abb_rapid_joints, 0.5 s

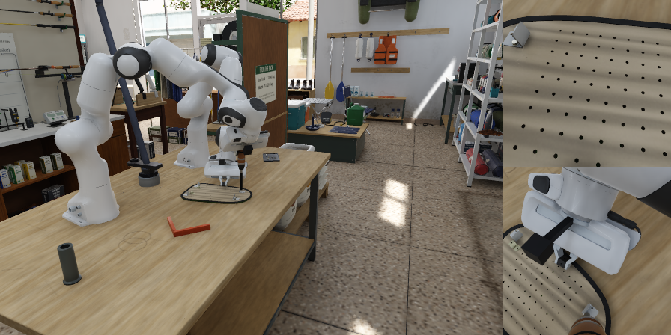R joints 17 24 20 109 31 62 59, 489 52 199, -46 38 -80, 66 75 -3, 33. L joints 0 27 31 146 140 29 -5, 377 83 25, 22 -68 -69, -95 -31 0, 0. Camera 1134 -1221 605, -40 86 -32, 91 42 -2
T_ROB_R: MoveAbsJ [16.8,24.5,19.7,109.1,30.8,61.9,59.3], vmax, fine, tool0;
T_ROB_R: g_MoveTo 32.8;
T_ROB_L: MoveAbsJ [0.2,26.9,31.4,146.1,139.6,29.3,-5.1], vmax, fine, tool0;
T_ROB_L: g_MoveTo 0.0;

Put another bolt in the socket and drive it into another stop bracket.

T_ROB_R: MoveAbsJ [17.0,24.6,19.7,109.4,30.7,61.0,59.1], vmax, fine, tool0;
T_ROB_R: g_MoveTo 22.8;
T_ROB_L: MoveAbsJ [0.6,27.8,30.9,145.7,139.9,29.2,-5.7], vmax, fine, tool0;
T_ROB_L: g_MoveTo 4.8;
